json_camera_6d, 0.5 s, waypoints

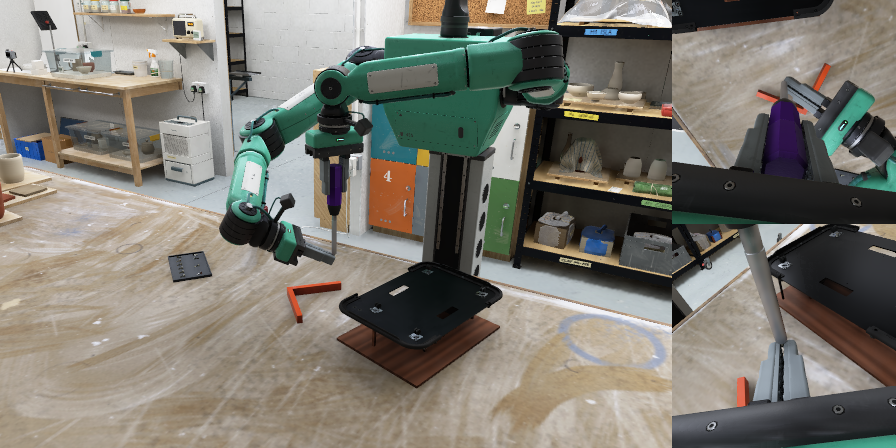R -17 75 1196, 88 37 31, 16 38 -91, 2. L -4 -77 1137, -1 93 38, -89 17 -43, 29. Base. Camera 650, 1 -92 -38
{"right": {"position": [-0.017, 0.075, 1.196], "rotation": [0.451, -0.850, -0.272, 0.163, 0.378, -0.912], "gripper": 0.002}, "left": {"position": [-0.004, -0.077, 1.137], "rotation": [0.459, 0.339, -0.822, -0.889, 0.169, -0.427], "gripper": 0.029}, "base": [0.000, 0.000, 0.000]}

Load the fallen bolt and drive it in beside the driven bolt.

{"right": {"position": [-0.016, 0.074, 1.196], "rotation": [0.451, -0.850, -0.273, 0.161, 0.378, -0.912], "gripper": 0.009}, "left": {"position": [-0.004, -0.078, 1.136], "rotation": [0.459, 0.336, -0.822, -0.888, 0.164, -0.429], "gripper": 0.019}, "base": [0.000, 0.000, 0.000]}
